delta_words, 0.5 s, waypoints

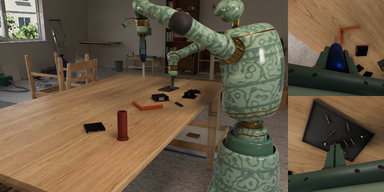R 202 407 1849, 0 100 0, -6 0 100, 2. L -7 110 1319, 2 100 1, -5 -1 100, 34. Base. Camera 427, 0 25 97, 100 0 0

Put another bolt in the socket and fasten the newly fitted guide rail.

R left 12 up 49 near 47 tipnear 6 ccw 7 tipleft 9 open 1 L right 19 down 23 away 93 tipaway 8 tipright 10 close 34 B500500500
